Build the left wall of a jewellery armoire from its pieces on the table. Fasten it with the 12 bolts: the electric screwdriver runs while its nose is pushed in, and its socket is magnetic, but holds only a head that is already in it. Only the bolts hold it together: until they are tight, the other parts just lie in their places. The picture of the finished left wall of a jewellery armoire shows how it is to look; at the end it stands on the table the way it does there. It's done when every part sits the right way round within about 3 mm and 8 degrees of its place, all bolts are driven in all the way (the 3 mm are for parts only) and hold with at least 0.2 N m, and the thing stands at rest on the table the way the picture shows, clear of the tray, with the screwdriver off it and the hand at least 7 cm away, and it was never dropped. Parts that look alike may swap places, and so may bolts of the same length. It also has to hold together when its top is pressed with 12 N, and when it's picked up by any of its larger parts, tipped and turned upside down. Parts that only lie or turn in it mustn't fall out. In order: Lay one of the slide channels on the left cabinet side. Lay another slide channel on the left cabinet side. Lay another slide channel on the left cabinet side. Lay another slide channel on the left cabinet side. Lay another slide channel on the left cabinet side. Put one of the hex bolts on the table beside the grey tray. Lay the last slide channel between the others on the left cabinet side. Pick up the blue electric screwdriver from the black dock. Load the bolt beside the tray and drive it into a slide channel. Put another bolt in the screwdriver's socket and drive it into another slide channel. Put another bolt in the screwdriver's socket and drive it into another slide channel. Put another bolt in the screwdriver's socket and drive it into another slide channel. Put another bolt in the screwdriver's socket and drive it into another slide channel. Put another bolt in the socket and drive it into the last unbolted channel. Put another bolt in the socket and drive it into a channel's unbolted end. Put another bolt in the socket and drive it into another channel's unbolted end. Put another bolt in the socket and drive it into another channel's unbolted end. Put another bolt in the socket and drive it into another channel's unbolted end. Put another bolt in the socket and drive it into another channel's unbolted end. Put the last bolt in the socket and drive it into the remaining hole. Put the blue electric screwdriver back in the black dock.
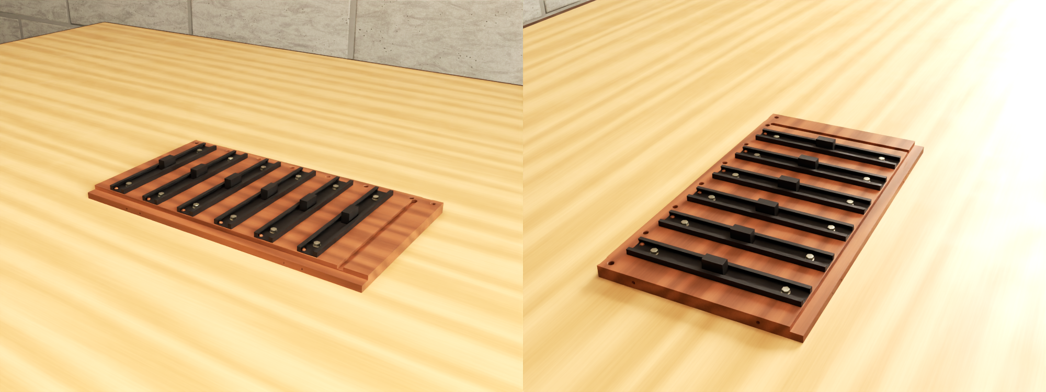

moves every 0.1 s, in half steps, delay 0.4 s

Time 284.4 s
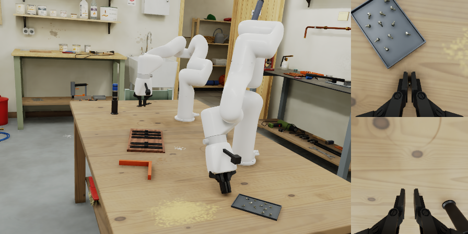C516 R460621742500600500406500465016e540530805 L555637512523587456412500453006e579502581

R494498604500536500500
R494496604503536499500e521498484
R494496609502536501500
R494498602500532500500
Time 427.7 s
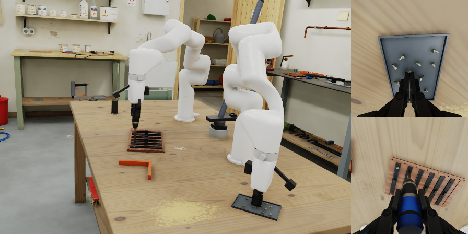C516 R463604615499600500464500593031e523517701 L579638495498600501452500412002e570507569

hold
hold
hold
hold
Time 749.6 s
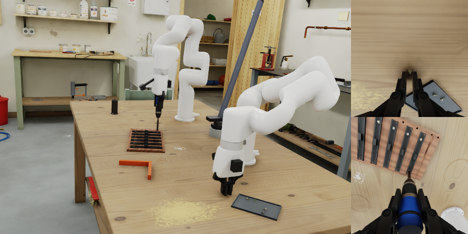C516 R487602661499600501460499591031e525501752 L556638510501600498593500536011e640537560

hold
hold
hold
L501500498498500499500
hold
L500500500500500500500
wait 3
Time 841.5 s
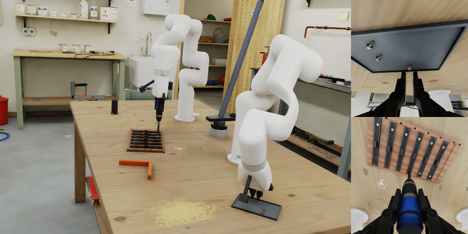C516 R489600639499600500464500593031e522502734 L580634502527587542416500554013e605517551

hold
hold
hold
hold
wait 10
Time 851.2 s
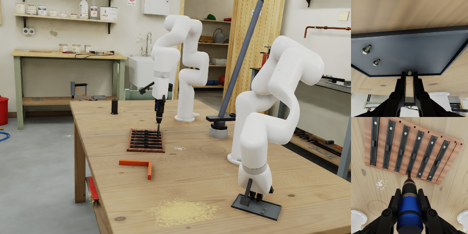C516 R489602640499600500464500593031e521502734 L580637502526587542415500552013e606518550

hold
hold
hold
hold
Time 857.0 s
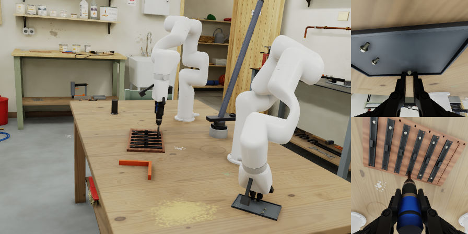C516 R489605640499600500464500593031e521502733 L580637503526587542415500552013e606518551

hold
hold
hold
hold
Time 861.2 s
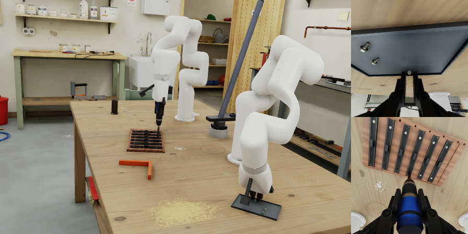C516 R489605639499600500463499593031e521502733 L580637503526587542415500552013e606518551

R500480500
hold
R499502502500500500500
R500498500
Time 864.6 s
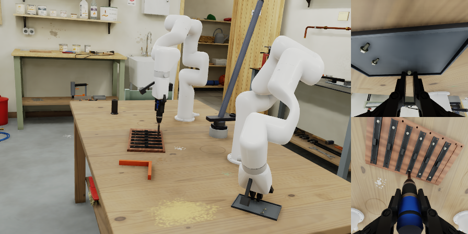C516 R489602639499600501459499591031e521502733 L580637503526586543415500552013e606518550

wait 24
L500500500500500500494
hold
hold
hold
L500500500500500500497
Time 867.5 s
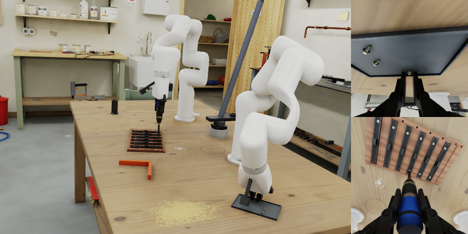C516 R489602639499600501459499591031e521502733 L580637502526587543415500552013e606518550

hold
hold
hold
hold
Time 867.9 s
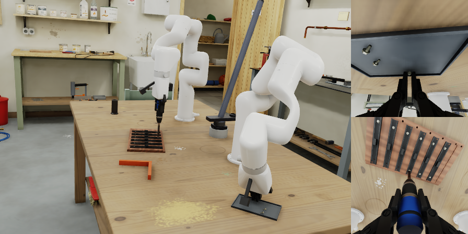C516 R489602639499600501459499591031e521502733 L580637502526587543415500552007e606518550

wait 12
L500496500e492494504
L498482499500502500500
L490470503497512503500
L475470510493534508500
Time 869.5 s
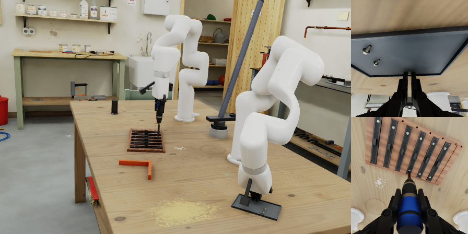C516 R489602639499600501459499591031e521502733 L580637502526587543415500552006e606518550

L459478519492556510500
L449490524492574510500
L448498526491584507500e459466549
L446502525493588502500
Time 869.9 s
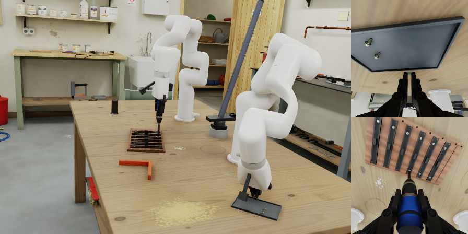C516 R489602639499600501459499591031e521502733 L579633503527587541417500555006e604516553

L447502523496588494500
L451504524500582489500e462486527
L456510520500570487500
L468522512500552489500
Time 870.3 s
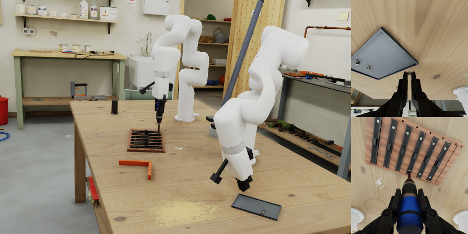C516 R489602639499600501459499591031e521502733 L570630507536591519454500589006e598509562

L481532506501536492500
L493526502500518496500
L496516500
L498508499500500500500
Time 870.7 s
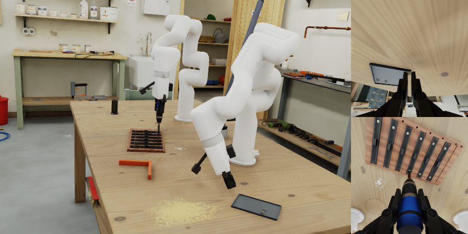C516 R489602639499600501459499591031e521502733 L558632512547588491517501599006e590506567

L500506500
hold
hold
hold
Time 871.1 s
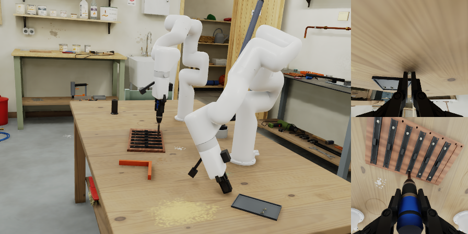C516 R489602639499600501459499591031e521502734 L556637513548587486528500596006e591508561

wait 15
L500500500500500500505
hold
hold
hold
hold
L500498500
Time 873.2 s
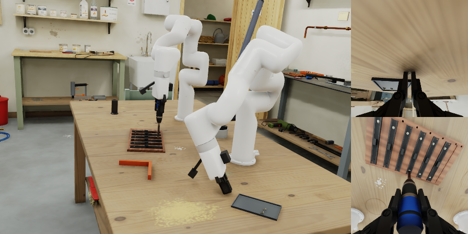C516 R489602639499600501459499591031e521502733 L556637513548587486528500596006e591509560

L500496500499500502500
L503496499503500514500
L507498498510500531500
L513502499514500548500
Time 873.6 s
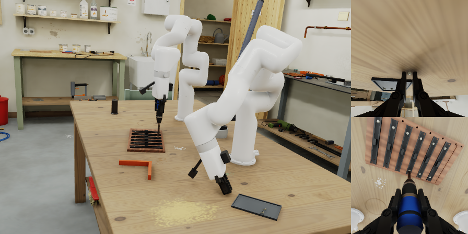C516 R489602639499600501459499591031e521502733 L556637513548587486528500596011e591509560

L511506498516500555500
L512506496514498548500
L506504496508500535500
L503502499503500520500
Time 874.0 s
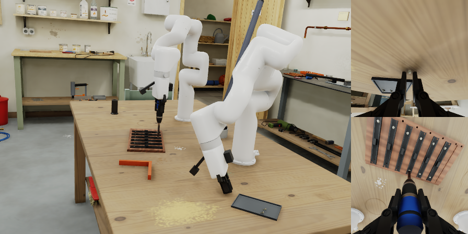C516 R489602639499600501459499591031e521502733 L557637512538592489528500596011e593507565

hold
hold
hold
L501500498
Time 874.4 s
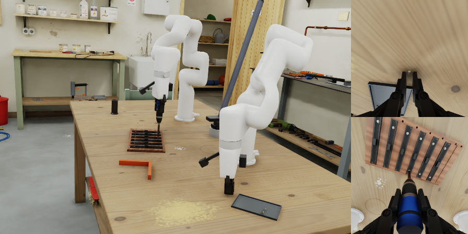C516 R489602639499600501459499591031e521502733 L559638512507600498528500596011e606507571

hold
hold
hold
hold
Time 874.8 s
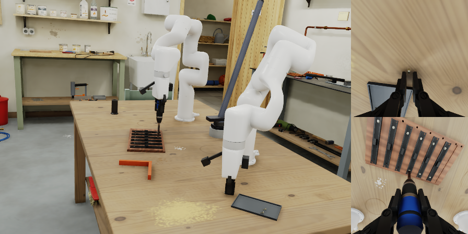C516 R489602639499600501459499591031e521502733 L559638512503600498528501596011e608508571

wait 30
L501502498502508501500
L501506498502514501500
L501508498500512500500
L500506500
L501504498
hold
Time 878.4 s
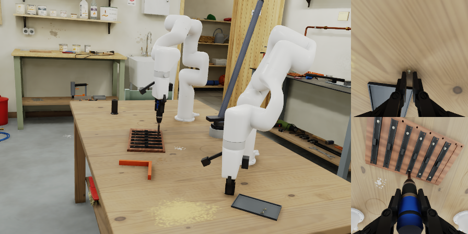C516 R489602639499600501459499591031e521502733 L559638512503600499530500595011e609508570

hold
L502504501
hold
hold
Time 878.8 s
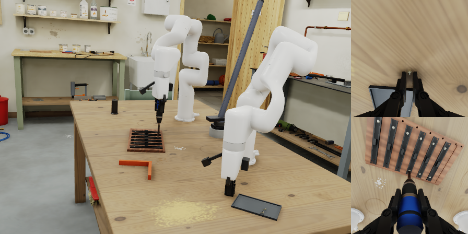C516 R489602639499600501459499591031e521502733 L559639511503600499535500594012e610509569

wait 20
L504504501
L504502501
hold
hold
hold
hold
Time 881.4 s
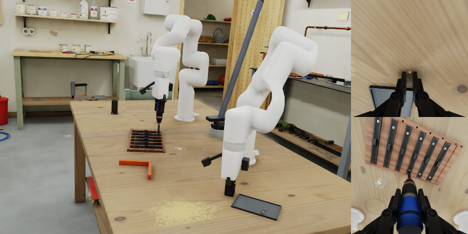C516 R489602639499600501459499591031e521502733 L559639511503600499535500594011e610509569

hold
hold
hold
hold
hold
hold
hold
hold
hold
hold
hold
hold
hold
hold
hold
hold
hold
hold
hold
hold
hold
hold
L504502500
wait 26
L504502501500500500489
hold
hold
hold
hold
hold
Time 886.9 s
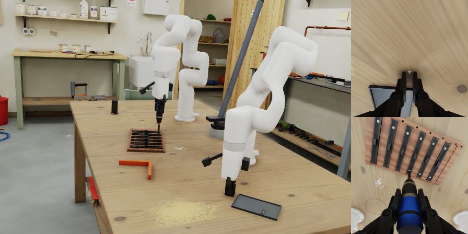C516 R489602639499600501459499591031e521502733 L559639511503600499535500594011e610509570

hold
hold
hold
hold
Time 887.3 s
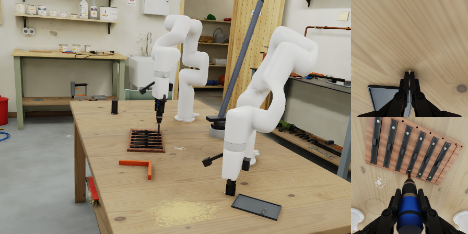C516 R489602639499600501459499591031e521502733 L560639512503600499535500594002e610509570

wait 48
R500494500 L500494500
R501486498 L500480500
R500474494 L497462503502502501500
R500468489498498499500 L488448515508508503500
R502466482496494499500 L474444531513516505500
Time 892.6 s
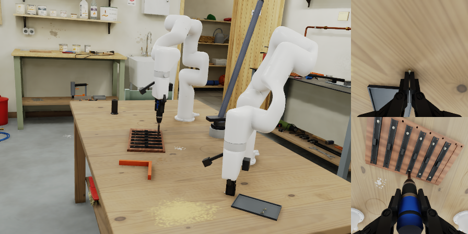C516 R489602639499600501459499591031e521502733 L560639512503600499535500594002e610509570

R503468474492492497500 L453456553519522507500
R507468464487486495500 L438470571522528510500
R507470451477478494500 L431482583525532513500
R510472444469470493500 L434490582527532519500
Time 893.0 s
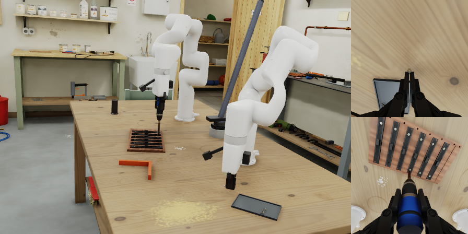C516 R489598638499600500459500591031e522502734 L559632513502600500538499593002e614509575

R512474438464464493500 L429492583528536521500
R512476438461462496500 L431494579528536523500
R510478438458464497500 L428494580527536525500e515540437
R508478439460466500500 L430492581525532526500
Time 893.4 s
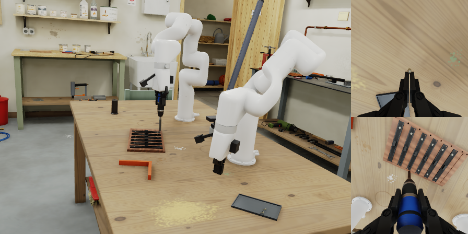C516 R490591631503600490449510586031e522502734 L547625526496599514555490583002e623513575

R509478441461468501500 L431490583522530527500
R512482445465472502500 L433490584520528527500
R511494453473480503500 L432490580518524526500
R509506463480486503500 L437492573515520523500
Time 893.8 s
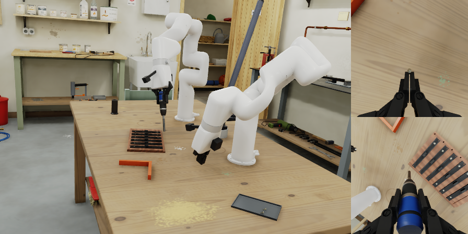C516 R493587619511594469432530567031e522502734 L534623542489594533574486566002e626520564

R508512471487492501500 L446492565511514517500
R508512479491496501500 L457494552508510514500
R507510486 L470494536
R505508491 L484498520
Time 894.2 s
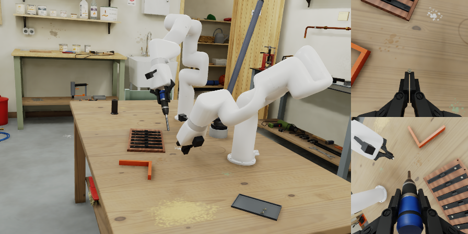C516 R495583606520583448419543538031e520503731 L518621561480583553590494544002e625528551

L493498508
hold
R500498500
hold
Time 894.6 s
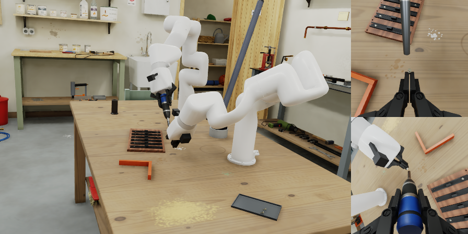C516 R496586601521579443417545532031e519504727 L508620573477577559593500536002e620532544

hold
hold
hold
hold
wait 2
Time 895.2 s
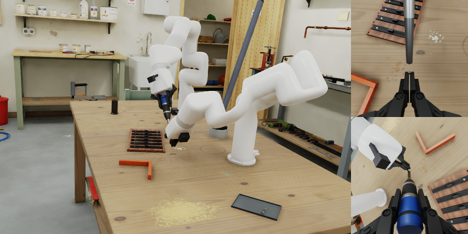C516 R497586600521579443417545532031e519504726 L508619574477577559593500536002e619532543

hold
hold
hold
hold
hold
hold
R500498500
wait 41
R501502498
R503510491
R505516487
R505512491
R501504496
hold
R501502498
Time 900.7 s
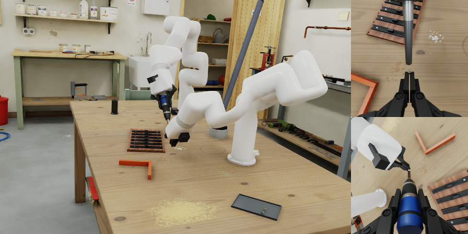C516 R497587600521579443417545532031e519504725 L508619574477577559593500536002e619532543

R501500498
R501502498
hold
R501502498
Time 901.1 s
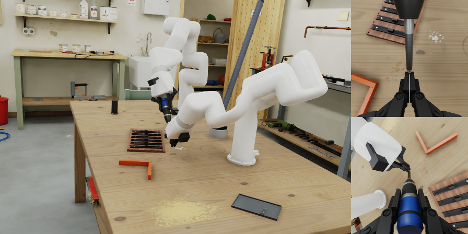C516 R497589598521579443417545532031e518505724 L508619574477577559593500536002e619532543

hold
R500500500
hold
hold
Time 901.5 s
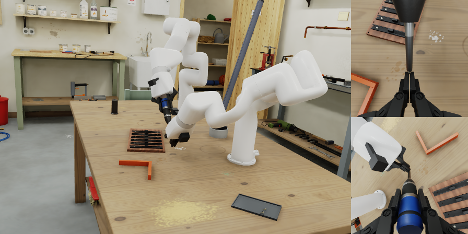C516 R498590598521579443417545532031e518505723 L508619574477577559593500536002e619532543

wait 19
R500498500501504496500
R500500500504516489500
R500502500509532476500
R498502499516550463500
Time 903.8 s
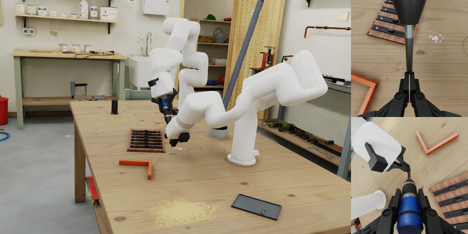C516 R498590598521579443417545532031e518505723 L508619574477577559593500536002e619532543

R498502499520566452500
R500502500523576444500
R499502502523578444500
R499500502523576444500
